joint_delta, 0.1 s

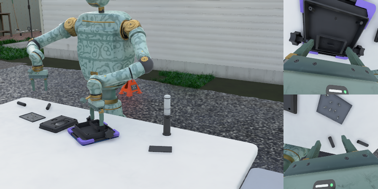R joints 44 61 -63 121 95 -104 58, 353 -281 163, 0 0 -100, 50 -87 0, 68. L joints 53 43 -75 91 86 -91 48, 442 242 78, 1 0 -100, -45 -89 0, 106. Torso joints 408. Base. Camera 1780 1327 742, -82 -49 -29, -51 86 -1

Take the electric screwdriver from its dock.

R500500500501500500501500 L524542505563542460535495 B500500500
